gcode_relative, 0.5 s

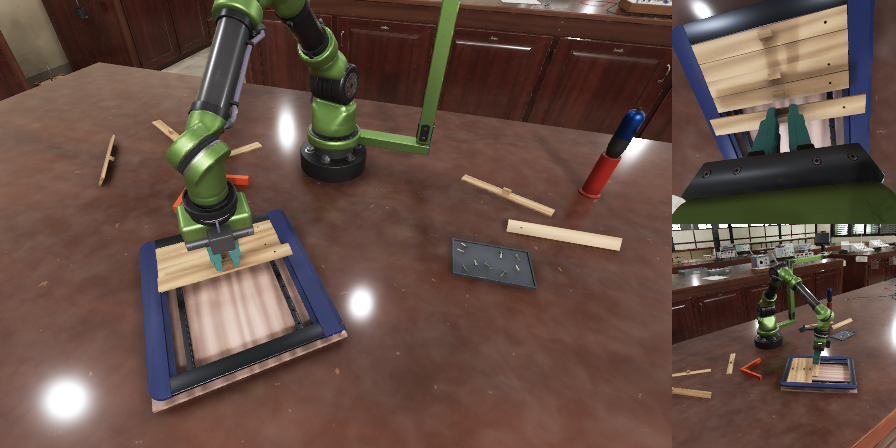R 443 -49 73, -14 -12 -98, -64 77 0, 17. Camera 785 231 508, -72 -20 -66, -29 96 2

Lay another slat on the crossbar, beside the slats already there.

G91 G1 X1.4 Y-1.8 Z-15.6 A0.0 B-0.1 C0.3 S0.0
